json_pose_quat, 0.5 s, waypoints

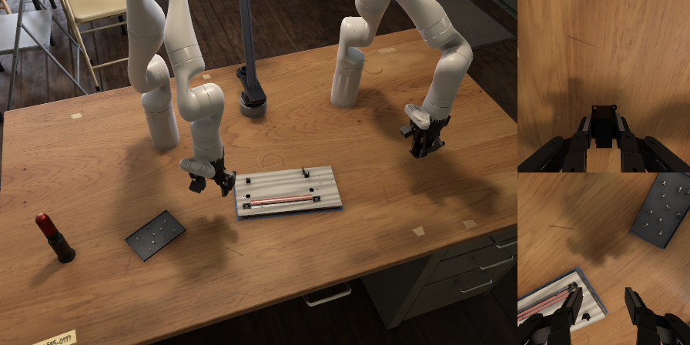R 400 -242 127, 1 1 -100, -64 -77 -1, 59. L 437 391 114, 0 0 -100, -100 -9 0, 30. Camera 1155 -357 1109, -60 20 -77, 31 95 0
{"right": {"position": [0.400, -0.242, 0.127], "rotation": [0.006, -0.940, 0.340, -0.003], "gripper": 0.059}, "left": {"position": [0.437, 0.391, 0.114], "rotation": [0.000, -0.737, 0.676, -0.001], "gripper": 0.030}}

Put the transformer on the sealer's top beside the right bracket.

{"right": {"position": [0.383, -0.357, 0.137], "rotation": [0.017, -0.998, 0.057, -0.030], "gripper": 0.060}, "left": {"position": [0.411, 0.207, 0.101], "rotation": [0.003, -0.676, 0.737, -0.003], "gripper": 0.020}}
